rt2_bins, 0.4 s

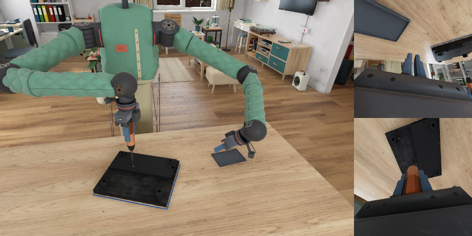R 795 -18 253, -1 -1 -100, -90 44 0, 31. L 748 371 95, -43 -54 -72, 52 -80 29, 8. Base. Camera 1530 20 758, -84 17 -51, 19 98 1

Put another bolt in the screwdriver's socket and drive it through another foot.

0 137 65 114 128 128 128 254 124 156 118 156 91 86 236 128 128 128
